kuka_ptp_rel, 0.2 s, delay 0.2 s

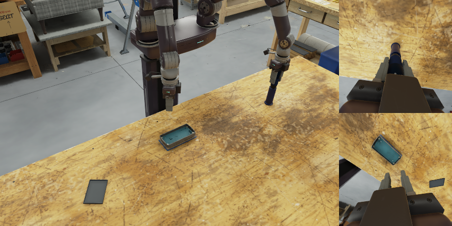R joints 17 33 13 105 0 29 -70, 433 -299 1004, -1 0 -100, 80 -60 -1, 30. L joints 22 47 21 84 0 28 -23, 464 352 919, 0 0 -100, 0 -100 0, 37. Torso joints 807. Base. Camera 1236 -803 1767, -65 40 -65, 53 85 0

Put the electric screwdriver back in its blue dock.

L: PTP_REL {A1 -0.01, A2 0.20, A3 0.00, A4 -0.14, A5 -0.17, A6 0.00, A7 0.17}
L: GRIP(60.0)
